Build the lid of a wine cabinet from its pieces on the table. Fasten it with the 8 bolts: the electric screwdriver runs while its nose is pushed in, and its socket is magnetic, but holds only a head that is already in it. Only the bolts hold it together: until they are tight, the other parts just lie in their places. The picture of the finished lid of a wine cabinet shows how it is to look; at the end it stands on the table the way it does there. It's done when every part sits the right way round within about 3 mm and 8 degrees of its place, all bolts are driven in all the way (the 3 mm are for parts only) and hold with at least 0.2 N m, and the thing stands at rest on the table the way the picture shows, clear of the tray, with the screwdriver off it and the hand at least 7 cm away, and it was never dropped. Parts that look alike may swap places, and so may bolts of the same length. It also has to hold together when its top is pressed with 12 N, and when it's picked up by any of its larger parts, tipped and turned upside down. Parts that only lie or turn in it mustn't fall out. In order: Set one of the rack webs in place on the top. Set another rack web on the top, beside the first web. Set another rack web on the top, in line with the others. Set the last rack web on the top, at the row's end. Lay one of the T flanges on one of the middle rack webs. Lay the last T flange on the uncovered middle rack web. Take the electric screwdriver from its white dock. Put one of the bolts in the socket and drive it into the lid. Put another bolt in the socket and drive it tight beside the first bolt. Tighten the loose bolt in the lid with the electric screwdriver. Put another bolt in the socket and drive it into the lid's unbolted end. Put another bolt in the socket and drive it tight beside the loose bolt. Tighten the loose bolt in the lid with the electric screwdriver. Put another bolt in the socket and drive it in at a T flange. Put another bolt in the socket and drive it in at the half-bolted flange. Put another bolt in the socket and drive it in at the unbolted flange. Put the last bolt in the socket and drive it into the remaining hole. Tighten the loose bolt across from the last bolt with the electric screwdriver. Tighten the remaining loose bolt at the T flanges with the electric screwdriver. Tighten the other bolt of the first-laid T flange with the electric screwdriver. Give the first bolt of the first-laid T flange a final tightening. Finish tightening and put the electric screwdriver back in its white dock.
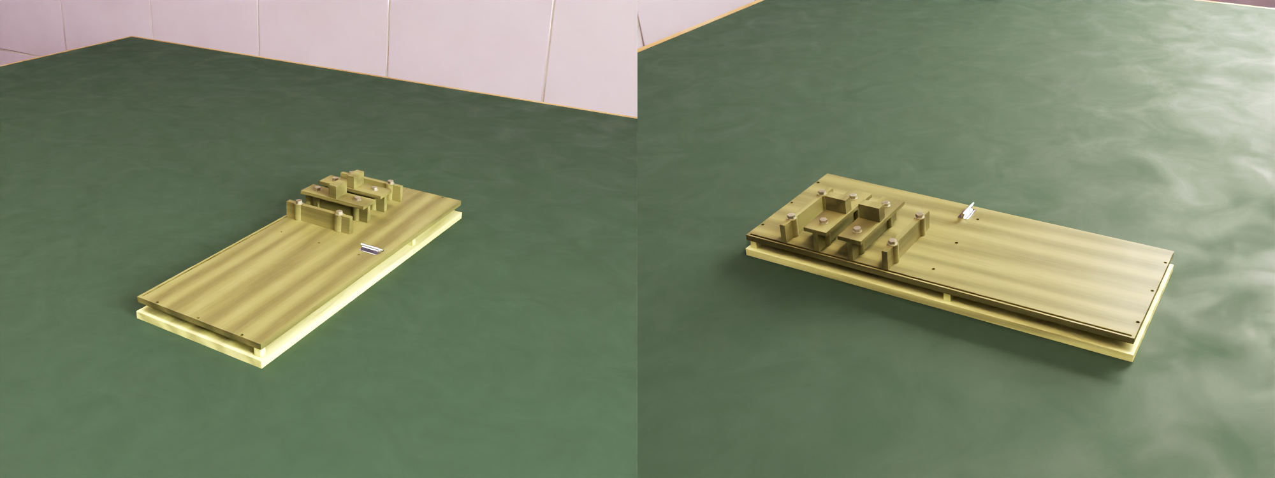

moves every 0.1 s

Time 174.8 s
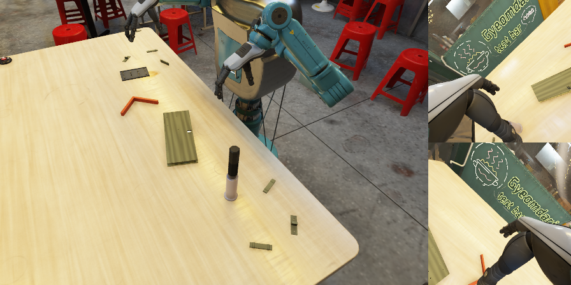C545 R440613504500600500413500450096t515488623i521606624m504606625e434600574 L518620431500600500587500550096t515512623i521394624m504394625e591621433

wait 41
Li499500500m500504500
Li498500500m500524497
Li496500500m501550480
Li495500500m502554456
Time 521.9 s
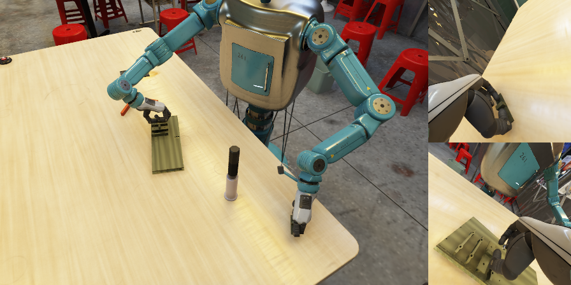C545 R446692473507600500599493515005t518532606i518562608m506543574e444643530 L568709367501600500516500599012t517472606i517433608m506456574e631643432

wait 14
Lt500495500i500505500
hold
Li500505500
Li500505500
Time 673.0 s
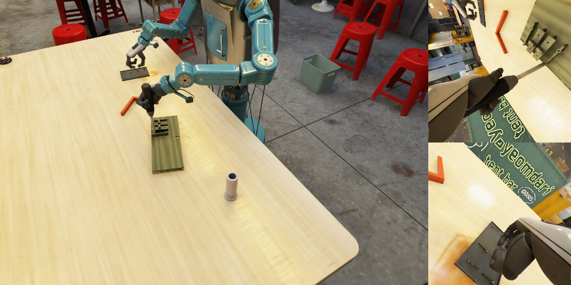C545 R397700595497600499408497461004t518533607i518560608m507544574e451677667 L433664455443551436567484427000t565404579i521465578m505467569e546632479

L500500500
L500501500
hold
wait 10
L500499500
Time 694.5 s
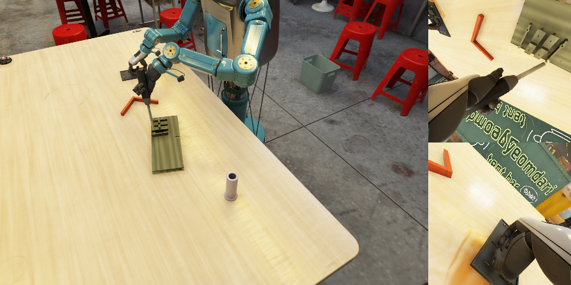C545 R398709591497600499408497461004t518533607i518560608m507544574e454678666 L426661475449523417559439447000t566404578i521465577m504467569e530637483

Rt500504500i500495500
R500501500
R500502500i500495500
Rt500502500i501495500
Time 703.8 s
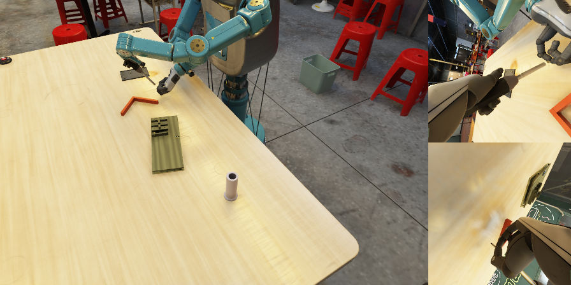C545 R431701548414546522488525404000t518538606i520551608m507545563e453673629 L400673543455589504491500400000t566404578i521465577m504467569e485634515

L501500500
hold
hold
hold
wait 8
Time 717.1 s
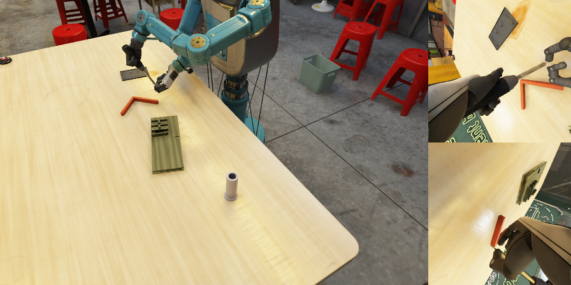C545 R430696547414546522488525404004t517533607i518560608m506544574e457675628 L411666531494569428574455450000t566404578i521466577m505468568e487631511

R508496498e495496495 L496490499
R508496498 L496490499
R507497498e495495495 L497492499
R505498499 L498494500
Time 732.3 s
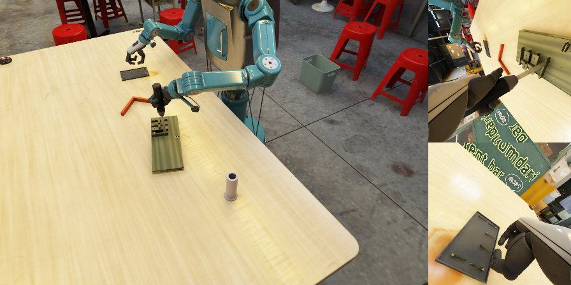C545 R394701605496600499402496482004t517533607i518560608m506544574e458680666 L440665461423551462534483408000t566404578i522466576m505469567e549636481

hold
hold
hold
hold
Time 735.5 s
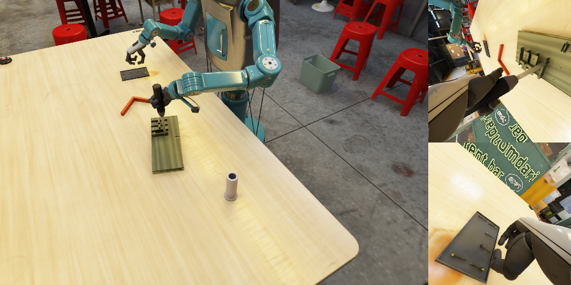C545 R394701605496600499402496482004t517533607i518560608m506544574e458680666 L440666461423551462534483407000t566404578i522467576m505469567e549636481

hold
hold
L500504500
hold
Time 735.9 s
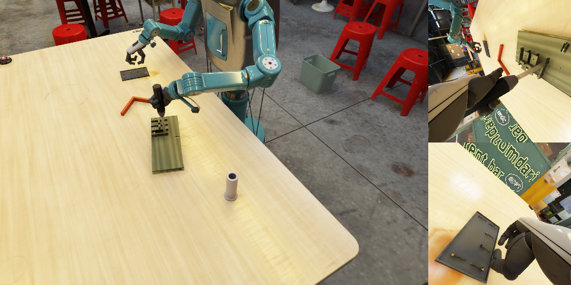C545 R394701605496600499402496482004t517533607i518560608m506544574e458680666 L440666461423551462534483407000t566404578i522467576m505469567e549636481

hold
hold
L500504500
hold
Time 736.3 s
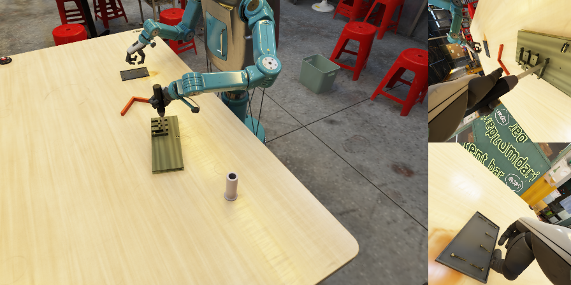C545 R394701605496600499402496482004t517533607i518560608m506544574e458680666 L440666461423551462534483407000t566404578i522467576m505469567e549636481

hold
hold
L499504500
hold
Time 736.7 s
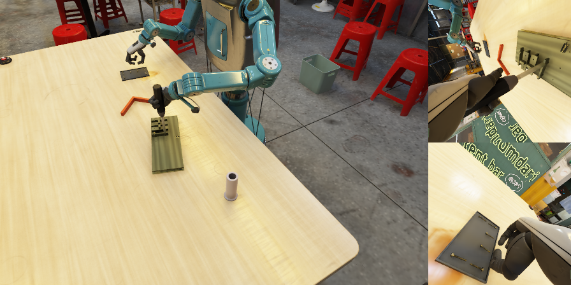C545 R394701605496600499402496482004t517533607i518560608m506544574e458680666 L440666461423551462534483408000t565403578i522467575m505470566e549636481

L500504500i500500492m500496491
L500505500
hold
hold
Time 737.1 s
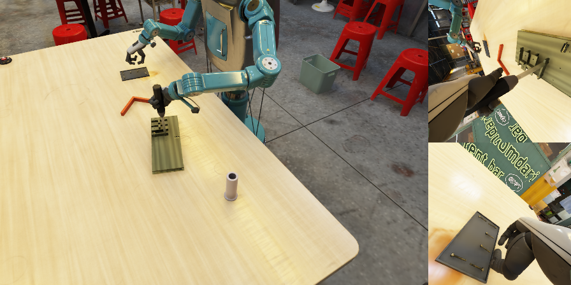C545 R394701605496600499402496482004t517533607i518560608m506544574e458680666 L440667461423551462534483408000t566403578i522467575m505470566e549636481

hold
hold
hold
hold
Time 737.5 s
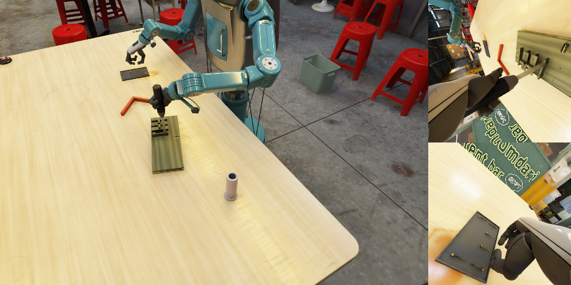C545 R394701605496600499402496482004t517533607i518560608m506544574e458680666 L440667461423551462534483407000t566403578i522467575m505470566e549636481

hold
hold
L500504499
hold
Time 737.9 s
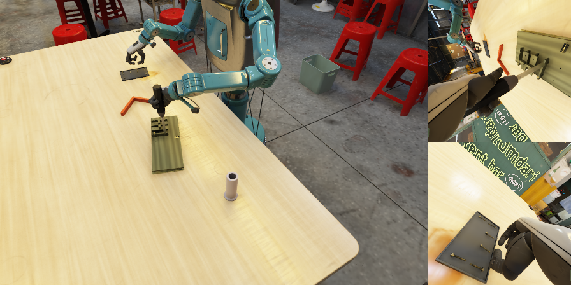C545 R394701605496600499402496482004t517533607i518560608m506544574e458680666 L440667461423551462534483407000t565403578i522467575m505470566e549636481

hold
hold
hold
hold
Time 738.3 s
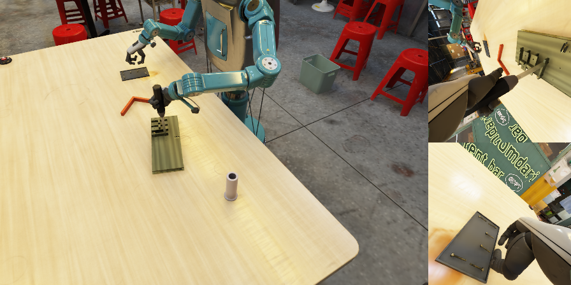C545 R394701605496600499402496482004t517533607i518560608m506544574e458680666 L440667461423551462534483407000t566403578i522467575m505470566e549636481

hold
hold
hold
hold
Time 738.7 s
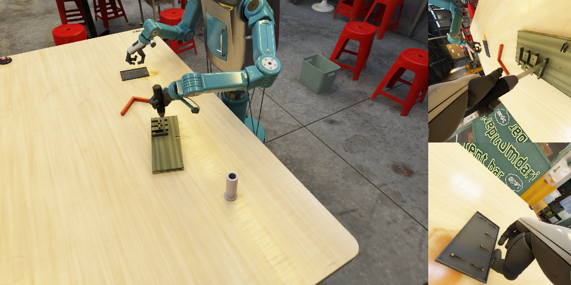C545 R394701605496600499402496482004t517533607i518560608m506544574e458680666 L440667461423551462534483407000t566403578i522467575m505470566e549636481

hold
L500501500
L500498501
L500497501
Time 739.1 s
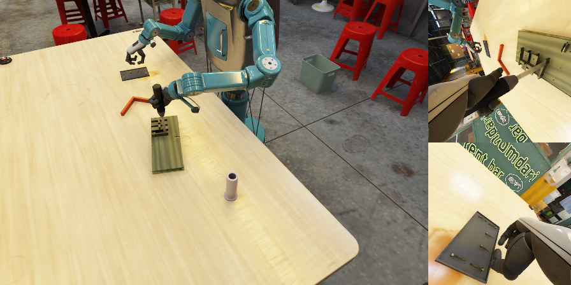C545 R394701604496600499402496482004t517533607i518560608m506544574e458680666 L440666461423551462534483407000t566404578i522467575m505470566e549636481

L501498502498500500500
L499499509493500499500
L498499518487500497500
L497500523483501496500
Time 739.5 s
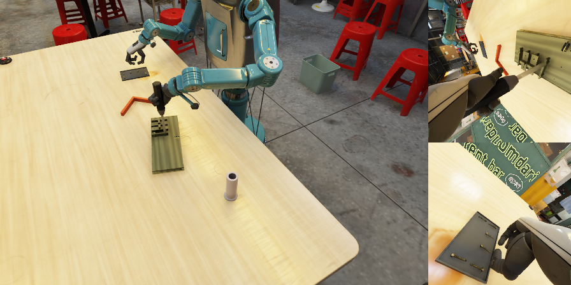C545 R394701604496600499402496482004t517533607i518560608m506544574e458680666 L439665464424549457534474410000t566404578i522467575m505470566e551635480

L497502524482501497500
R500500500 L497503524483500497500
L497505522483500496500
L497505521484500496500
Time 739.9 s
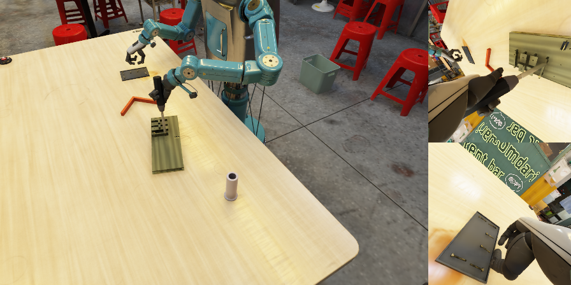C545 R394701604496600499402496482004t517533607i518560608m506544574e458680666 L438666474425539447532450419000t566404578i521467575m505470566e550634480

L497505519485500497500
L498503516488500498500
L499500512492500498500
L499496508
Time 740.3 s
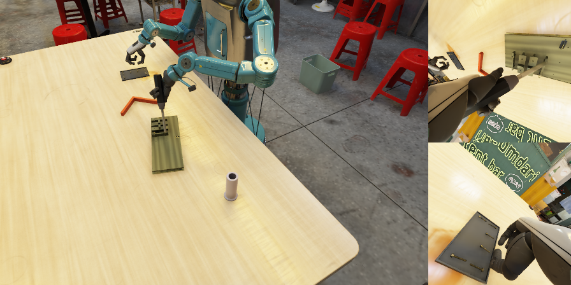C545 R394701604496600499402496482004t517533607i518560608m506544574e458680666 L437667480426531440530436429000t566404578i521467575m505470566e547636481

L499493505499500499500
L499490503
L499489504
L499492503
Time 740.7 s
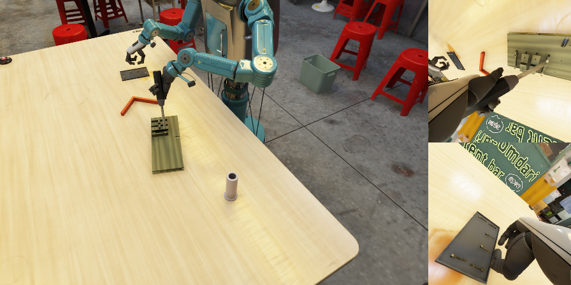C545 R394701604496600499402496482004t517533607i518560608m506544574e458680666 L436664482426531440530435430000t566404578i521467575m505470566e546636480

hold
hold
hold
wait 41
L500498500
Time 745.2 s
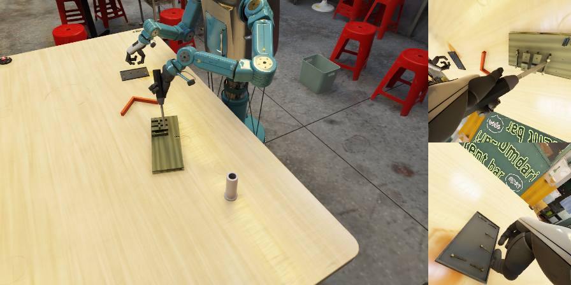C545 R394701604496600499402496482004t517533607i518560608m506544574e458680666 L436663482426531440530435430000t566404578i521467575m505470566e546635480

L499493498503499500500
L498487495507498501500
L496485487512497502500
L493485478515497504500e501490497
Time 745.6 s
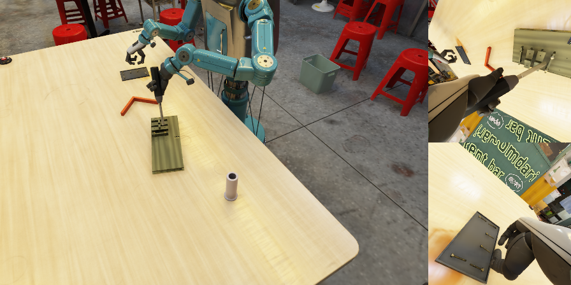C545 R394701604496600499402496482004t517533607i518560608m506544574e458680666 L435659478427536442533445424000t566404578i521467575m505470566e546634480

L491488472517496504500
L490492470517496504500
L491497470517496504500
L492500469517496505500
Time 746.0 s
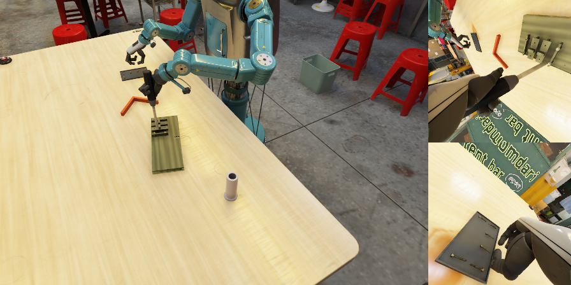C545 R394701604496600499402496482004t517533607i518560608m506544574e458680666 L431657466428545447541467415000t566404578i521467575m505470566e544632480

L495504473516496504500
L498508477514497503500
L500510486509498502500
L500511494
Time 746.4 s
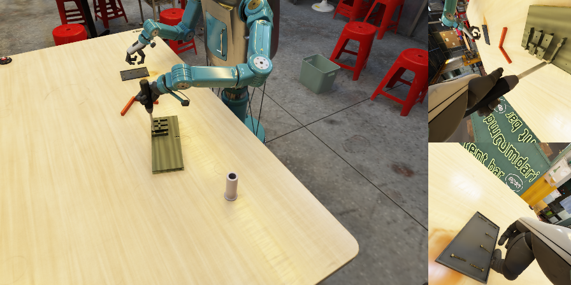C545 R394701604496600499402496482004t517533607i518560608m506544574e458680666 L430661458427550453545483412000t566404578i521467575m505470566e541635481

L500508500
hold
hold
hold
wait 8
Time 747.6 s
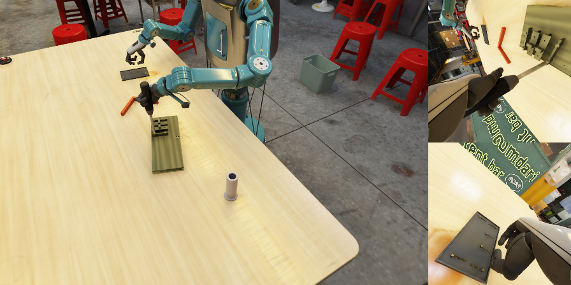C545 R394701604496600499402496482004t517533607i518560608m506544574e458680666 L430662458427550453546483413000t566404578i521467575m505470566e541636481

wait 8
L500501500
L500502501
L500502501
L500502501
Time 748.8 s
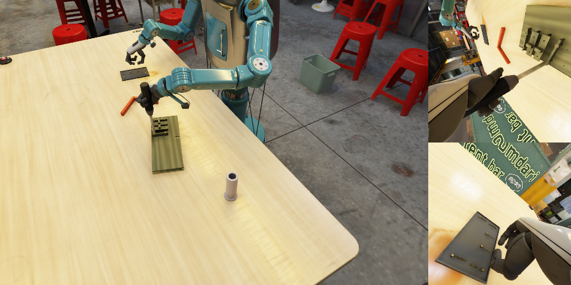C545 R394701604496600499402496482004t517533607i518560608m506544574e458680666 L430663458427550453546483413000t566404578i521467575m505470566e541637481

L500503500
L500503500
L501502500
L500504500
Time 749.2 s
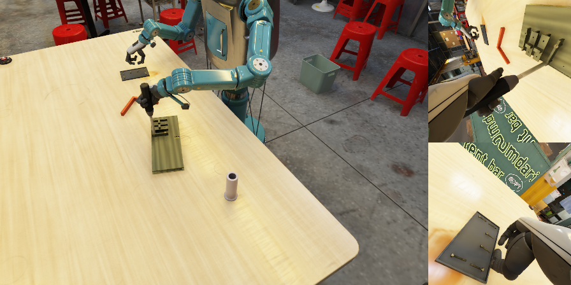C545 R394701604496600499402496482004t517533607i518560608m506544574e458680666 L430664458427550453546483413000t566404578i521467575m505470566e541637481

L500505500
L500506500
hold
hold
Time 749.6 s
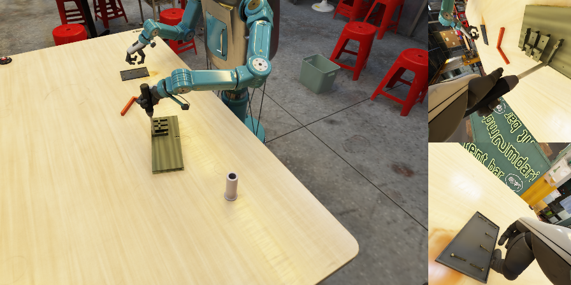C545 R394701605496600499402496482004t517533607i518560608m506544574e458680666 L430665458427550453545483412000t566404578i521467575m505470566e540637482

L501506499
L500507499
hold
hold
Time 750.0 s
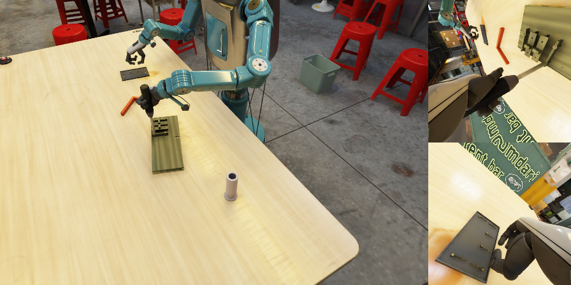C545 R394701605496600499402496482004t517533607i518560608m506544574e458680666 L430665458428550453546483413000t566404578i521467575m505470565e540638482

hold
hold
hold
hold
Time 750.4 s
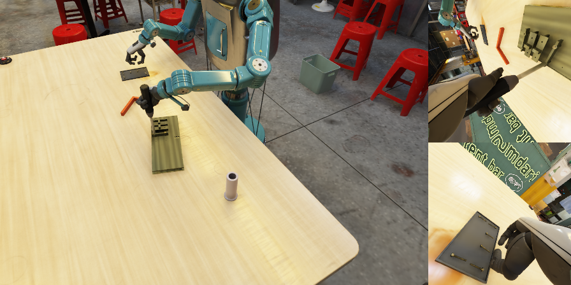C545 R394701604496600499402496482004t517533607i518560608m506544574e458680666 L430665458428550453546483413000t566404578i521467575m505470565e540638482

hold
hold
L500505500
L500506500
